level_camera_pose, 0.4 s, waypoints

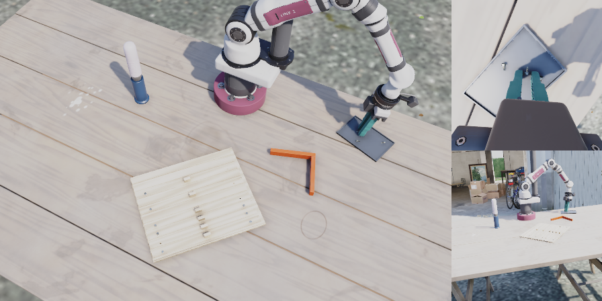R 417 1073 793, -16 99 2, 11 0 99, 13. Camera 1091, 0 83 56, 100 0 0
R604768448484599502511500599013

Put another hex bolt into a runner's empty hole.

R604769448485599502510500599000
